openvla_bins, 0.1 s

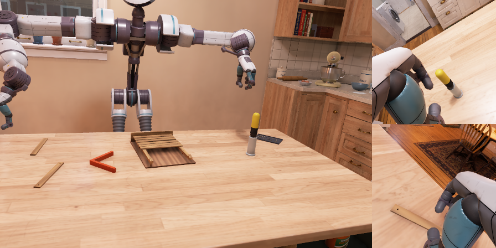R -830 30 1282, 2 98 21, -72 16 -67, 19, tips 24 30 133, 26 86 136, 8 54 93. L 297 -180 1497, -7 96 28, -41 -29 87, 18, tips 24 -31 134, 25 -85 136, 8 -55 93. Base. Camera 539, 8 -95 -29

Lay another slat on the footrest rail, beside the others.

126 129 129 128 128 128 42 128 128 128 128 128 128 128 128 128 128 128 128 128 128 128 40 128 128 128 128 128 128 128 128 128 128 128 128
